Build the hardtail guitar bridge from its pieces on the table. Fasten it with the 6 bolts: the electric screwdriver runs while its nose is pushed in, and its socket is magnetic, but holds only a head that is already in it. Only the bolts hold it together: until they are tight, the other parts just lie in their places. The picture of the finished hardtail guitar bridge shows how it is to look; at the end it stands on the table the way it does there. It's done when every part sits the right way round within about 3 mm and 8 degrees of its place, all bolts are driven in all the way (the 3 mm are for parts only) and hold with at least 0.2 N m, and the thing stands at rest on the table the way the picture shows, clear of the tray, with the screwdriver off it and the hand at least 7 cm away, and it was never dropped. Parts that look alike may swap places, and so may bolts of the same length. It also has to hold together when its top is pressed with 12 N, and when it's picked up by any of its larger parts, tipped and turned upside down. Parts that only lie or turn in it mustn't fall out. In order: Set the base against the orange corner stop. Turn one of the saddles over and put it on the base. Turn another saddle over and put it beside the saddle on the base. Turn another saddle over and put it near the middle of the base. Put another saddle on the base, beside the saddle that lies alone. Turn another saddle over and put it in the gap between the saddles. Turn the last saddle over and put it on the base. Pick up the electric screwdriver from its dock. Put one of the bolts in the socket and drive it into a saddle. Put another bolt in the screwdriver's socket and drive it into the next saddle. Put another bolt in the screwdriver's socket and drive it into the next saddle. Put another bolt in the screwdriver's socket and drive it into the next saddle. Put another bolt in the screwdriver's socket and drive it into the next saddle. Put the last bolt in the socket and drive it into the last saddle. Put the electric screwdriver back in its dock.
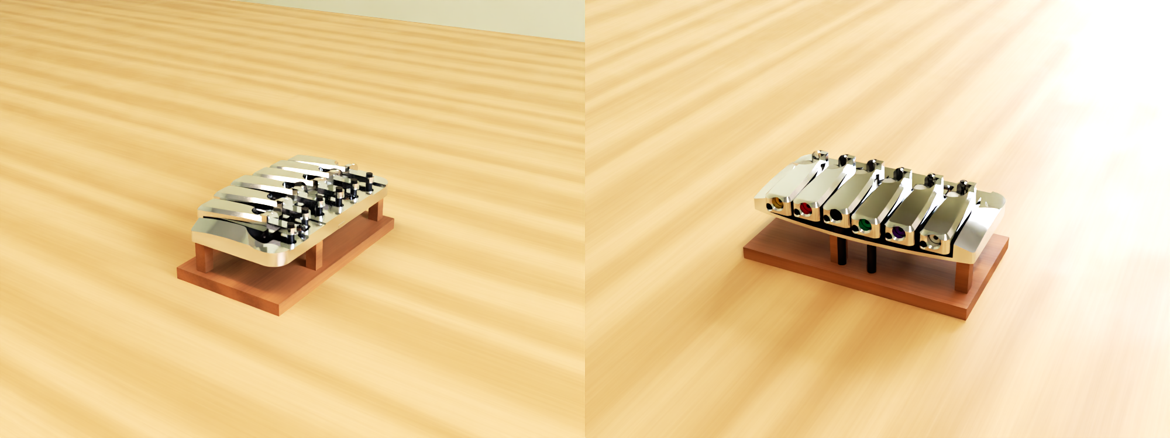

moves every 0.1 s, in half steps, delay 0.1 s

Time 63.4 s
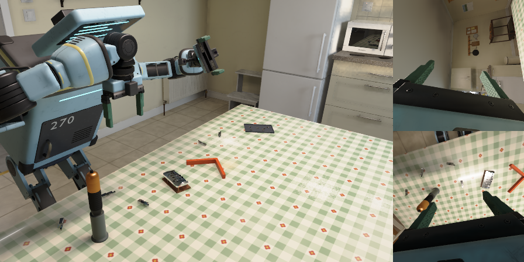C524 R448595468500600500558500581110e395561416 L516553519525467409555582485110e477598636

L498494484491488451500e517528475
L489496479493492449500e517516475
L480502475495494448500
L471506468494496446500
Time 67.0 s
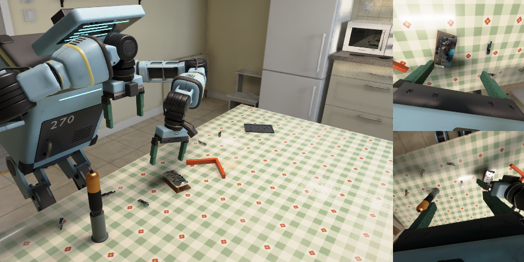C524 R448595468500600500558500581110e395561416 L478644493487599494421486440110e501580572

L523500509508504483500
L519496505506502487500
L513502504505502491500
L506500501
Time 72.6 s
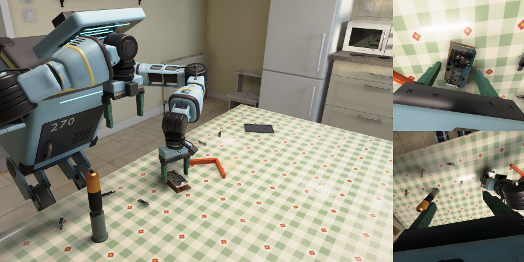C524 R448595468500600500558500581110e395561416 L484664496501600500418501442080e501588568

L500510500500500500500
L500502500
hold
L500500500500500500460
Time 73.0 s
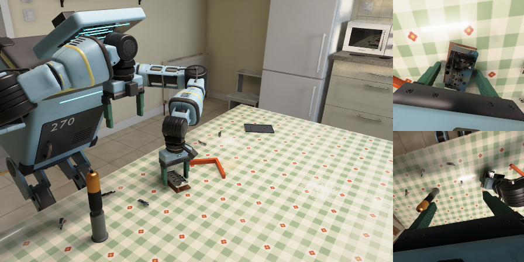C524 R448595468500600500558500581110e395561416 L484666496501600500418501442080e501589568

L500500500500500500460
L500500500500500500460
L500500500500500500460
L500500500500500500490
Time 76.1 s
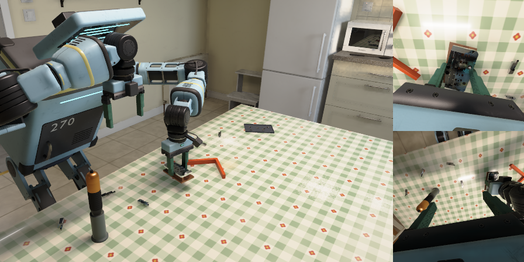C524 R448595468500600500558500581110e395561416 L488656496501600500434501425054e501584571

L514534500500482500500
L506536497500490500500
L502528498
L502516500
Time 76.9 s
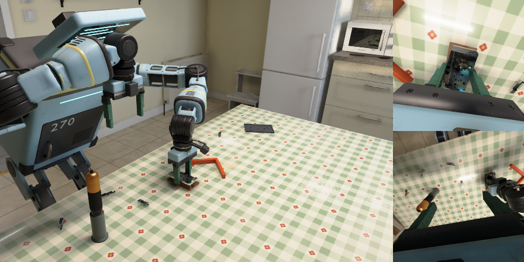C524 R448595468500600500558500581110e395561416 L490664496501600500441501419054e501588570

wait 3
L500500500
L500502500
L500504500
L500504502
L500504502
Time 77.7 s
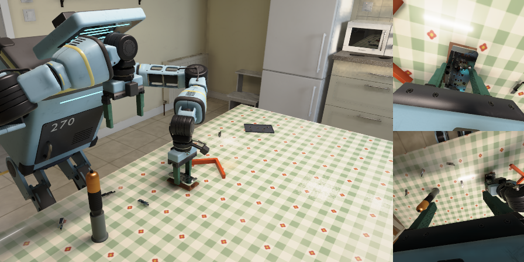C524 R448595468500600500558500581110e395561416 L491665496501600500441501419054e501589570

L500504502
L500504500
L500504500
L500498500
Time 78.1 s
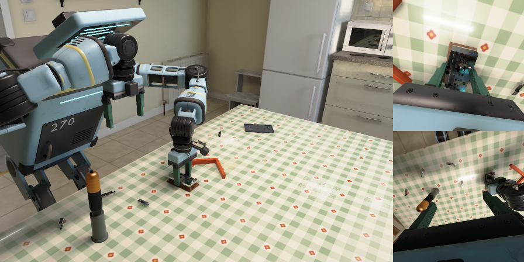C524 R448595468500600500558500581110e395561416 L491666497501600500441501419054e501589570

hold
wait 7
L500500500500500500526
hold
hold
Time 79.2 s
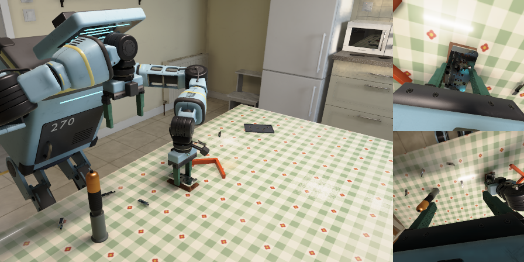C524 R448595468500600500558500581110e395561416 L491666497501600500441501419068e501589570

hold
hold
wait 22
R500500500500500500460
R502510500500500500460 L500492500
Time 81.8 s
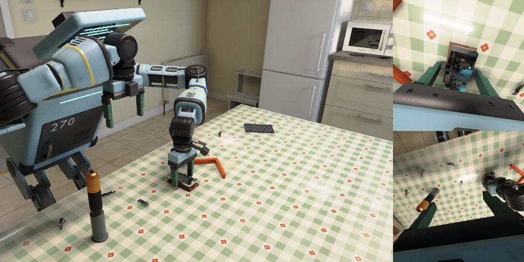C524 R448595468500600500558500581102e395561416 L491666497501600500441501419080e501589570

R504522499500500498460e495498497 L500480500
R506544499495500495460e489494493 L500458500
R508564497492498489460 L500436500
R512586496487498482464 L500426500
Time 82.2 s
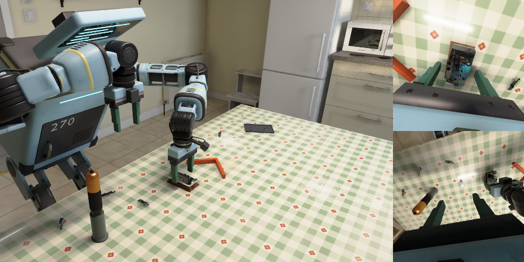C524 R450604468504600497558500581051e394562414 L491657497501600500441501419080e501585571

R514598498484498476500e500532488 L500424498
R514602498484498476500 L500440498
R514602496483496476500e509550493 L500460498
R516602498482496474500 L502482500e498488500
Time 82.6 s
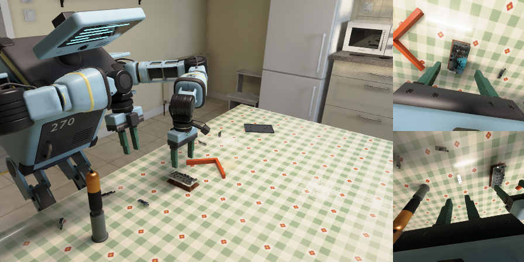C524 R453629467524596484556500583030e395571412 L490644496501600500441500419080e501580572

R518602501482498474500
R514590502485498478500
R510580499488498484500
R506562497492498489500
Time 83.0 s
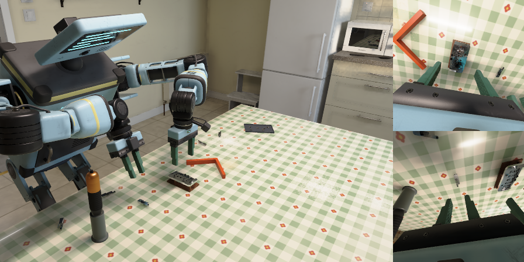C524 R456646467537589475555500583030e400582414 L491643496501600500441501419080e500578572

R504540499
R502518500
R500506498
hold
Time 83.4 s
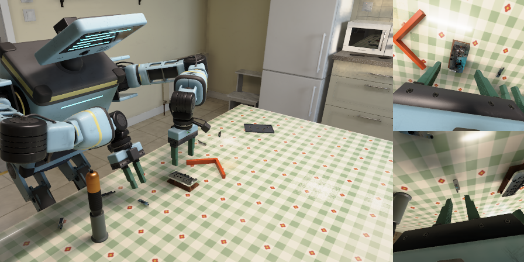C524 R456651467539588474555500584030e401585414 L491643496501600500441501419080e500578572

hold
hold
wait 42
R502508500
R504518497
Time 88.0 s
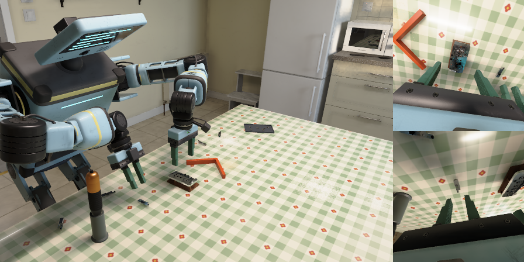C524 R456652467539588474555500584030e401586414 L491643496501600500441501419080e500578572

R509536495
R515550490
R513554490
R509548493
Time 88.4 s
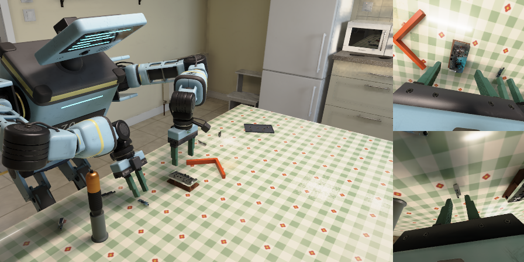C524 R459663465539588474555500584030e401592414 L491643496501600500441501419080e500578572

R505534495
R504520497
R502512500
hold
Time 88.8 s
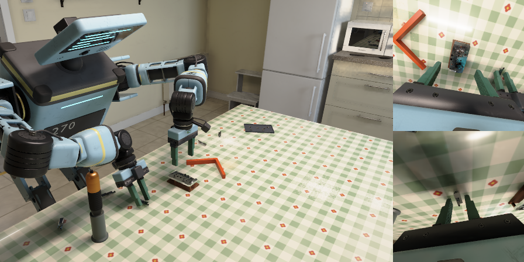C524 R460667464539588474555500584030e402595414 L491643496501600500441501419080e500578572

hold
R500498500500500500479
hold
hold
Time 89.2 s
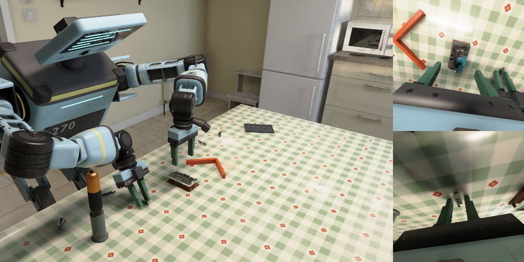C524 R460667465539588474555500584013e402595414 L491643496501600500441501419080e500578572

hold
hold
hold
R500500500500500500506
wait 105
R500494500 L498500500500498502500
R500484500 L496500499499496504500
R501468504502504498500 L494498499499492510500
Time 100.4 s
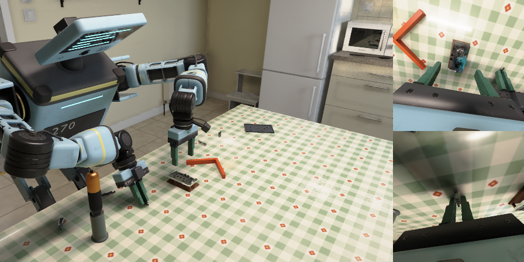C524 R460665464539588474555500584013e401594414 L490643496499600500442499418080e500578572

R503450510505508495500 L490498499498488516500
R504446514511512492500 L490498499497484521486
R504456516516520488500 L490498497498480527500
R504468518520524485500 L490498497500478530500
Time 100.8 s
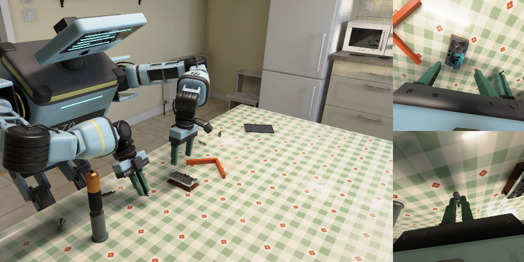C524 R460655467542588477562490578013e400591413 L488643496484599497453490412066e501581574

R507474521524526483500 L490500497500478530500
R509476523524526483500 L488500498500478530500
R510476525524524484500 L488498498502478530500
R508476525524524486500 L488496500504480530500
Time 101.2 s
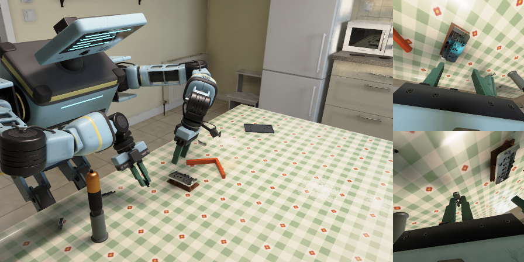C524 R462650472549586484573470561013e400593413 L486643495463593493472482406066e501586576

R507476523524524486500 L490496499504480530500
R509476523526524486500 L490496499506480531500
R508478525526524486500e500510500 L490496499506482531500
R508478525527524488500 L488496498508482531500
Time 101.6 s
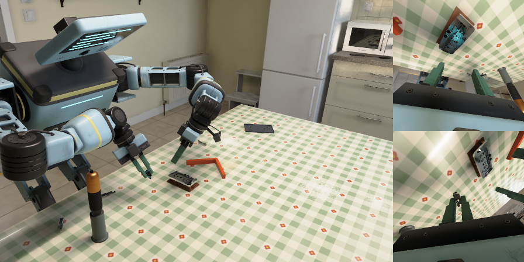C524 R464644477555583491579452539013e399596413 L483642495444582490490481402066e502590577

R510478525527524488500 L488496498508482531500
R510480525529524490500 L490496497510484531500
R508480525529522490500 L490496499511484533500
R508478525529522490500 L490494497511484533500
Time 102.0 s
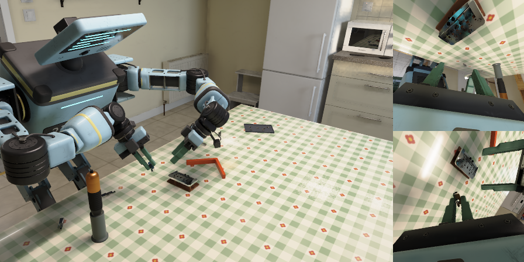C524 R465640482560580498579441513013e400600413 L481641495427567487507488401066e502595576

R508478527529522490500 L492494499512486531500
R510478527527520492500 L492494499512488531500
R510478525525518492500 L492494499515488532500e499516492
R507480523520514495500 L494492499515490532500
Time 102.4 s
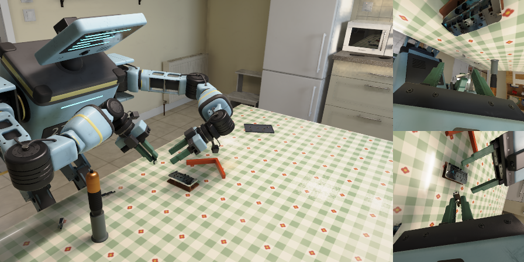C524 R467635487564577504577436491013e401604415 L479640495416552485517499401066e501600575

R505482522512508496500 L494492497515490532500
R506486515 L492494499515490532500
R503494508 L492494499515492532500
R500500502500500500500 L492492499517494534500
